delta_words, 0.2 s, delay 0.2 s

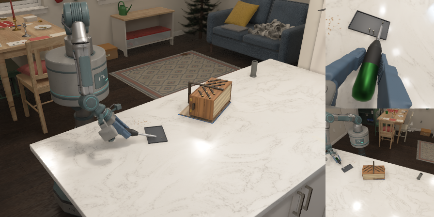R -178 856 1351, 63 77 12, 19 0 -98, 36. Base. Camera 1674, -1 47 88, 100 1 0

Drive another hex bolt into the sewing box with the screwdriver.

R right 20 down 8 away 3 tipaway 0 close 36 B500500500
